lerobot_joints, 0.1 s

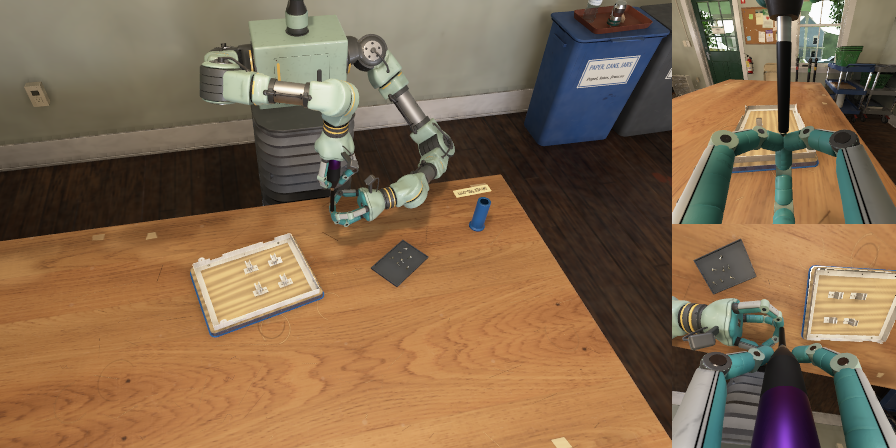R joints 115 7 -99 78 -102 111 -43, 506 12 285, 0 -4 -100, -25 -97 4, 24, tips 0 -22 144, 17 9 144, -17 9 144. L joints 37 34 -43 99 -75 52 -139, 506 10 156, 14 -99 -7, -85 -15 50, 0, tips 0 7 133, 6 -4 133, -6 -4 132. Torso joints 300. Base. Camera 1464 -190 1165, -67 15 -73, 20 98 2
{"right_j1.pos": 114.9, "right_j2.pos": 6.7, "right_j3.pos": -99.5, "right_j4.pos": 78.1, "right_j5.pos": -101.9, "right_j6.pos": 111.1, "right_j7.pos": -42.6, "right_grip.pos": 17, "right_thumb_x.pos": 0.0, "right_thumb_y.pos": -21.7, "right_thumb_z.pos": 144.4, "right_index_x.pos": 17.0, "right_index_y.pos": 8.8, "right_index_z.pos": 144.4, "right_middle_x.pos": -17.1, "right_middle_y.pos": 8.8, "right_middle_z.pos": 144.3, "left_j1.pos": 37.2, "left_j2.pos": 34.2, "left_j3.pos": -42.7, "left_j4.pos": 98.5, "left_j5.pos": -74.7, "left_j6.pos": 51.7, "left_j7.pos": -139.3, "left_grip.pos": 0, "left_thumb_x.pos": 0.0, "left_thumb_y.pos": 7.2, "left_thumb_z.pos": 132.8, "left_index_x.pos": 6.1, "left_index_y.pos": -4.4, "left_index_z.pos": 132.8, "left_middle_x.pos": -6.2, "left_middle_y.pos": -3.9, "left_middle_z.pos": 132.2, "t1.pos": 300.3, "forward.pos": 0.0, "left.pos": 0.0, "turn_left.pos": 0.0}

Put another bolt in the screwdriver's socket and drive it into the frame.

{"right_j1.pos": 114.5, "right_j2.pos": 6.9, "right_j3.pos": -99.5, "right_j4.pos": 78.5, "right_j5.pos": -102.1, "right_j6.pos": 110.7, "right_j7.pos": -42.2, "right_grip.pos": 6, "right_thumb_x.pos": 2.0, "right_thumb_y.pos": 3.3, "right_thumb_z.pos": 130.4, "right_index_x.pos": -14.9, "right_index_y.pos": -11.3, "right_index_z.pos": 117.4, "right_middle_x.pos": 5.9, "right_middle_y.pos": -5.4, "right_middle_z.pos": 128.3, "left_j1.pos": 37.2, "left_j2.pos": 34.2, "left_j3.pos": -42.6, "left_j4.pos": 98.5, "left_j5.pos": -74.7, "left_j6.pos": 51.8, "left_j7.pos": -139.3, "left_grip.pos": 0, "left_thumb_x.pos": 0.0, "left_thumb_y.pos": 3.5, "left_thumb_z.pos": 130.5, "left_index_x.pos": 1.2, "left_index_y.pos": -0.4, "left_index_z.pos": 128.8, "left_middle_x.pos": -2.2, "left_middle_y.pos": -1.6, "left_middle_z.pos": 129.9, "t1.pos": 300.4, "forward.pos": 0.0, "left.pos": -0.1, "turn_left.pos": 0.0}
